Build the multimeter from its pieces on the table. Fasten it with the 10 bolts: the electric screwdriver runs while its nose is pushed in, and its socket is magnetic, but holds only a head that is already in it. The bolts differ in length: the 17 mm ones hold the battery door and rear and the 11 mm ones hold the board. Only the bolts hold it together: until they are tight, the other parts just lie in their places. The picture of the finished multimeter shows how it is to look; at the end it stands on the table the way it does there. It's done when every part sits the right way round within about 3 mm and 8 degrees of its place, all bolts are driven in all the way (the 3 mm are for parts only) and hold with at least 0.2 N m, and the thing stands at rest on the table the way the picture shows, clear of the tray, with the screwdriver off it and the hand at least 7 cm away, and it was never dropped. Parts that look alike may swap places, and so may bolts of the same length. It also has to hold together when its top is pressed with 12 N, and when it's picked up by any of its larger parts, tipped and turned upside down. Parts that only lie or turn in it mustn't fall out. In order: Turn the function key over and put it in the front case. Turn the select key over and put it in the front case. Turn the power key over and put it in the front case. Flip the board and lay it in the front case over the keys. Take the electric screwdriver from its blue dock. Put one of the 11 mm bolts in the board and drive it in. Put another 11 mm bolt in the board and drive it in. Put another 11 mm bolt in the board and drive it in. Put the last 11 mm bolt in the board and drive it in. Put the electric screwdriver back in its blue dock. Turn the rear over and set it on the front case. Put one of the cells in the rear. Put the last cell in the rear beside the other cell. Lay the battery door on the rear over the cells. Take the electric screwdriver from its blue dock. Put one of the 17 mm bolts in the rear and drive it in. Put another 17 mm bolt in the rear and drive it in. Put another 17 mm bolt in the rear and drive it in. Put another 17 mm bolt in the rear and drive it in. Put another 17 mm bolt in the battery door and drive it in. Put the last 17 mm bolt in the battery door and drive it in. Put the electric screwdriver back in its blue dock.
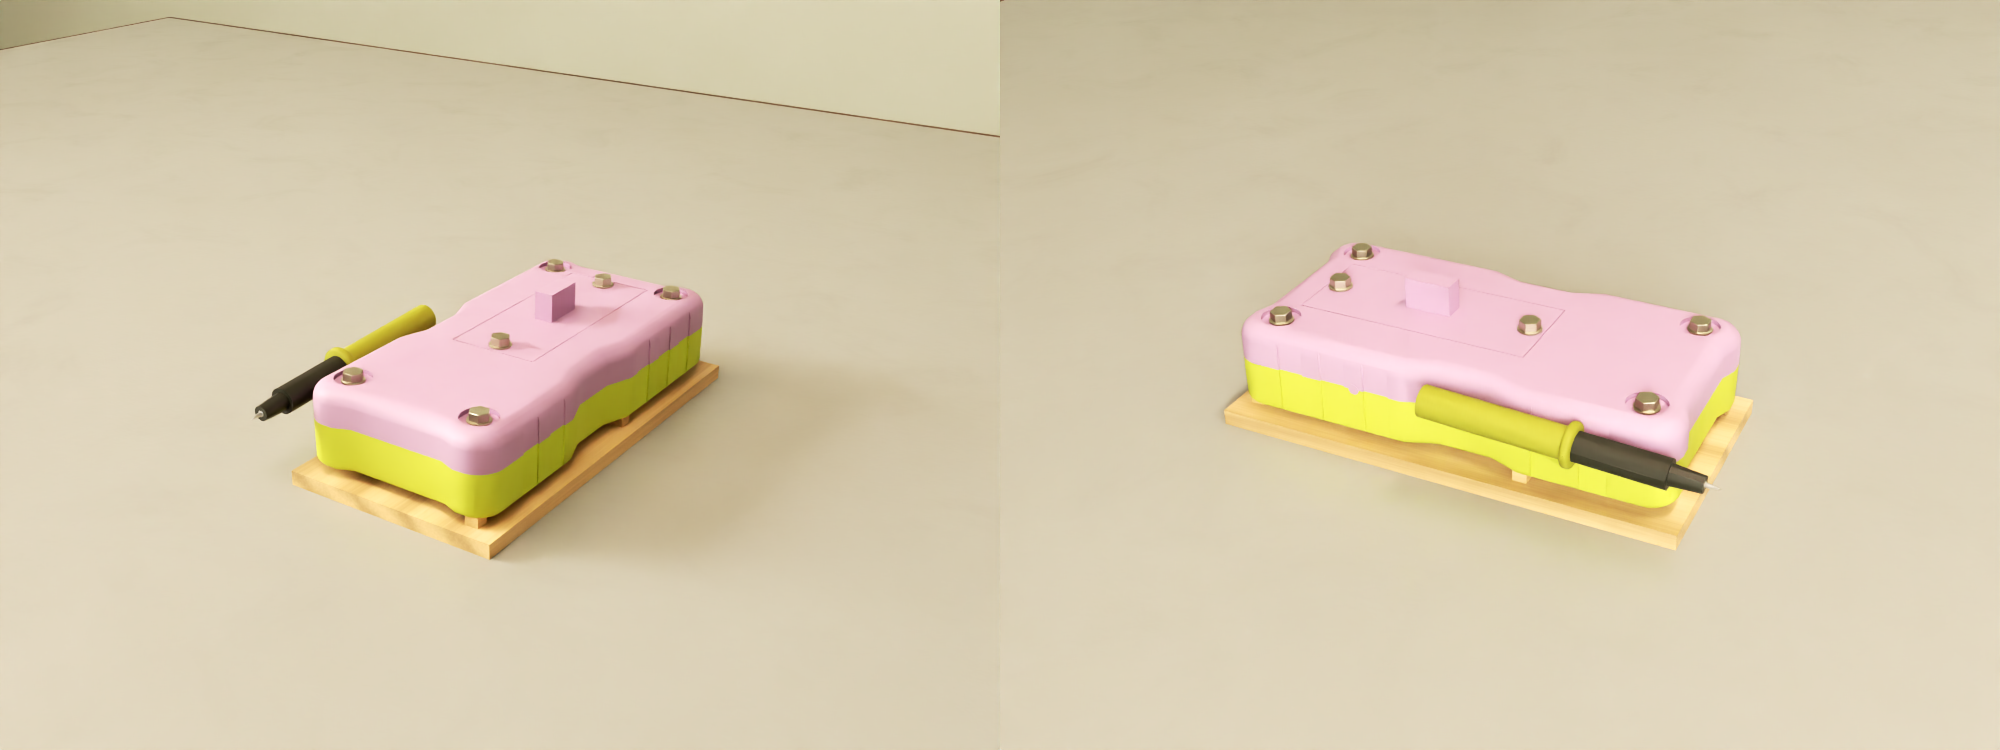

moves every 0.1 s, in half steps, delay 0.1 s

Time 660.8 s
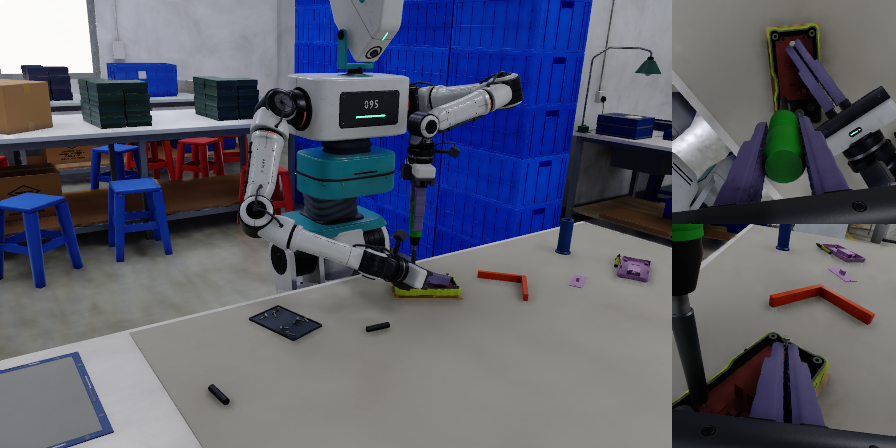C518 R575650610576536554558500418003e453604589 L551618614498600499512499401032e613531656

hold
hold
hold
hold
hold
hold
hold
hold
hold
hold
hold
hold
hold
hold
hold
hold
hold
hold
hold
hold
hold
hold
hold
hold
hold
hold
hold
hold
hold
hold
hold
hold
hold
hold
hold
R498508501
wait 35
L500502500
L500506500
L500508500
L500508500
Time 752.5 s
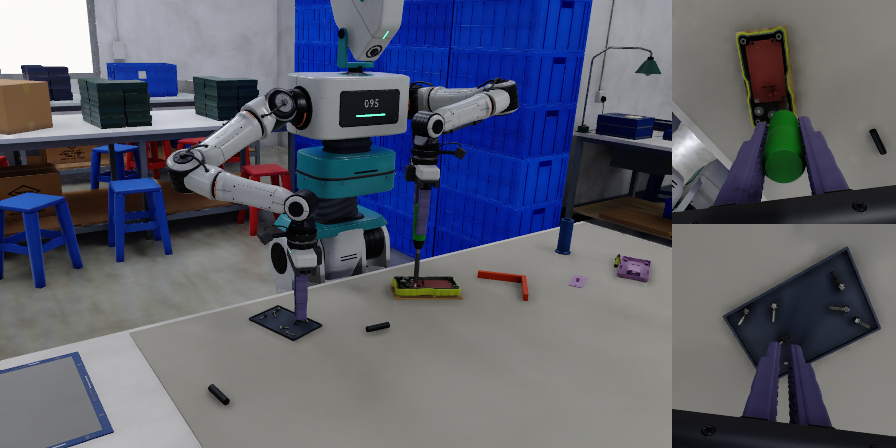C518 R479654559499600499477501597010e413576586 L552616602498600499508499400032e609535652

hold
hold
hold
hold
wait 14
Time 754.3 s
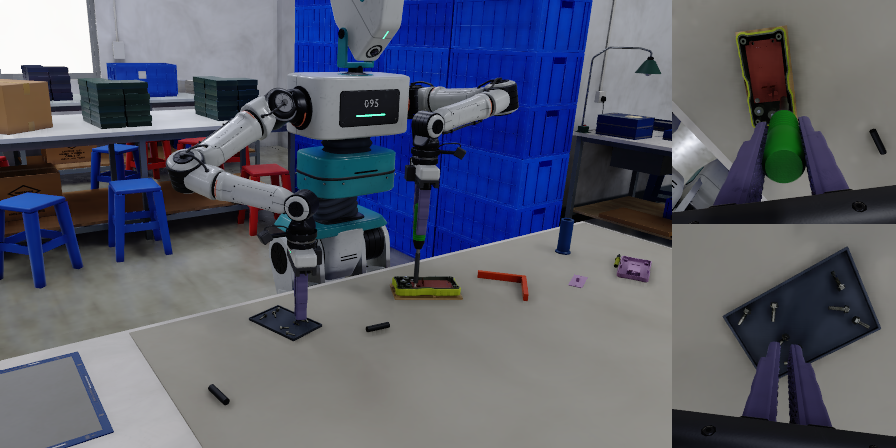C518 R479654559499600499477501597010e413576586 L552616602498600499508499400032e609535652

hold
hold
hold
hold
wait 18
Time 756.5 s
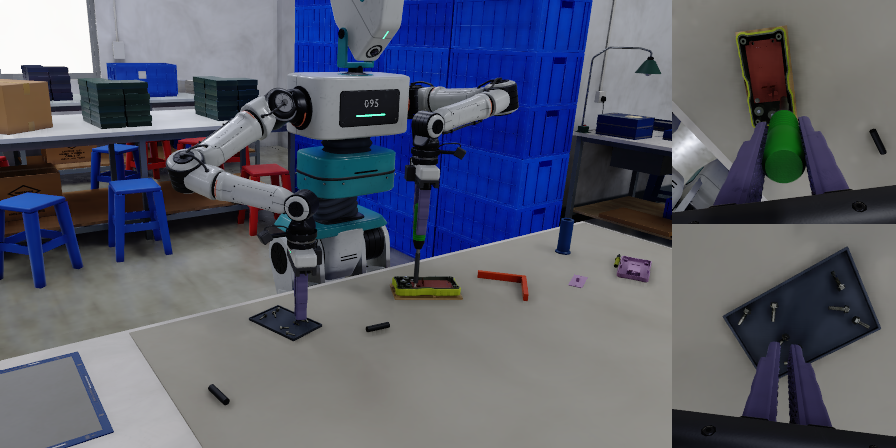C518 R479654559499600499477501597010e413576586 L552616602498600499508499400032e609535652

hold
hold
hold
hold
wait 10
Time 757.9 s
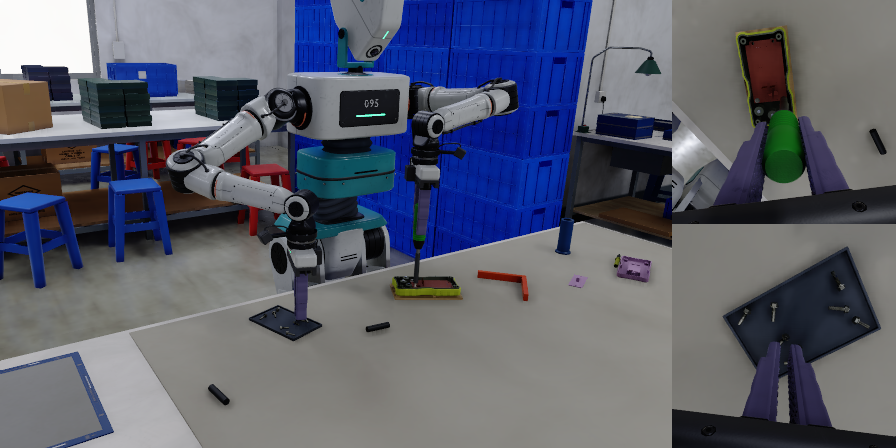C518 R479654559499600499477501597010e413576586 L552616602498600499508499400032e609535652

hold
hold
hold
hold
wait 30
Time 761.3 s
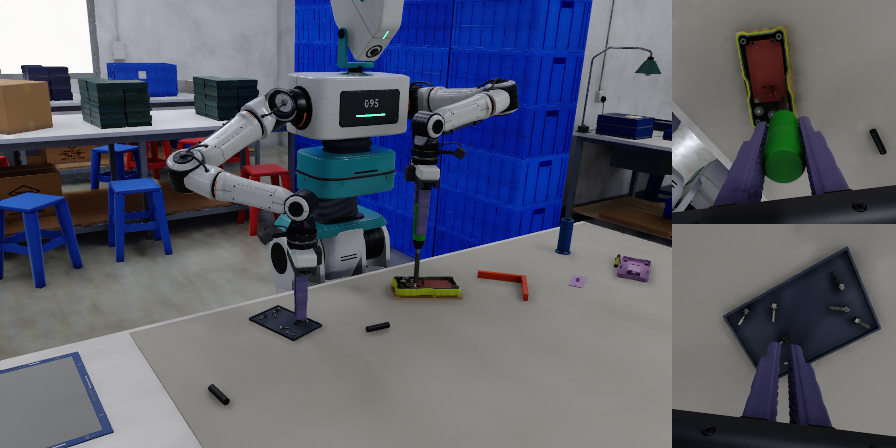C518 R479654559499600499477501597010e413576586 L552616602498600499508499400032e609535652

L500500500
L500502500
L500504500
hold
L500502500
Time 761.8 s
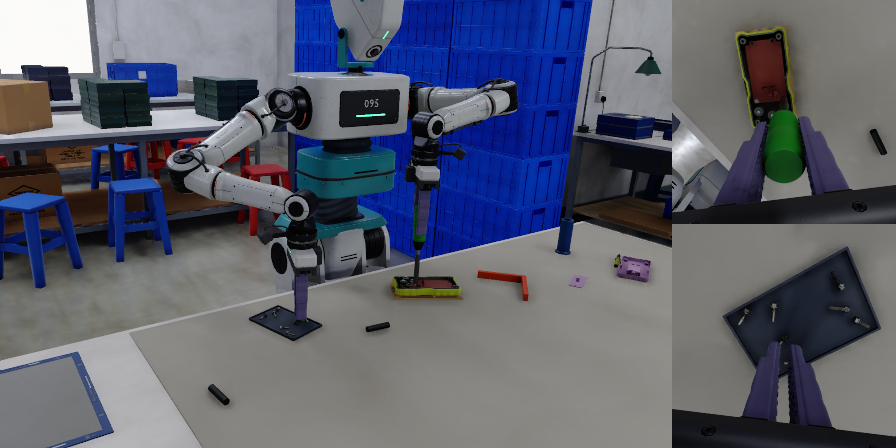C518 R479654559499600499477501597010e413576586 L552616602498600499508499400032e609535652

L500502500
L500504500
hold
hold
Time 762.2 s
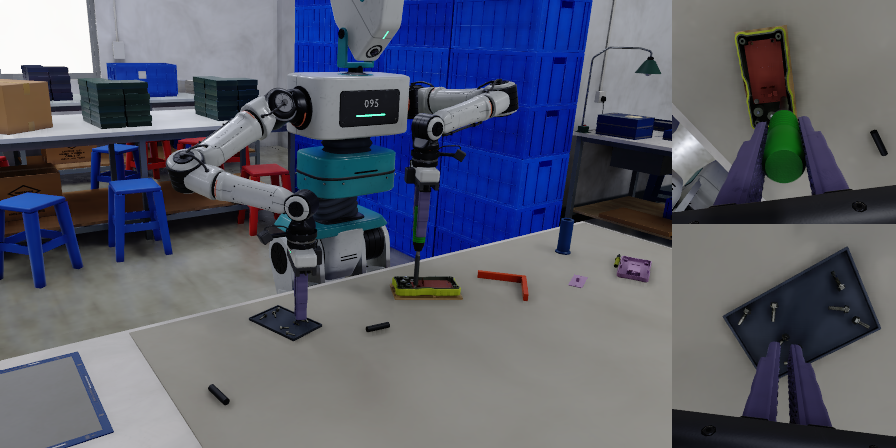C518 R479654559499600499477501597010e413576586 L552617602498600499508499400032e609536651

L501500502
hold
hold
L500498500
